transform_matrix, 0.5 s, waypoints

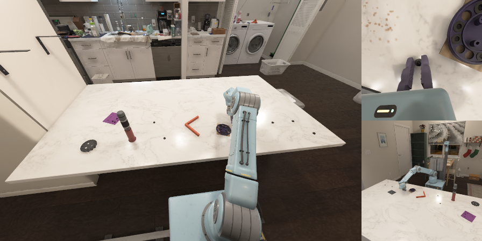R 583 -268 778, -52 -12 -85, -22 97 0, 16. Base. Camera 21 175 1396, 71 -8 -70, -12 -99 0
matrix: -0.825 -0.225 -0.519 0.583 -0.189 0.974 -0.122 -0.268 0.533 -0.003 -0.846 0.778; gripper: 0.016
base: 0.000 0.000 0.000

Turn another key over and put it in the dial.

matrix: -0.826 -0.220 -0.520 0.584 -0.185 0.975 -0.120 -0.267 0.533 -0.003 -0.846 0.789; gripper: 0.009
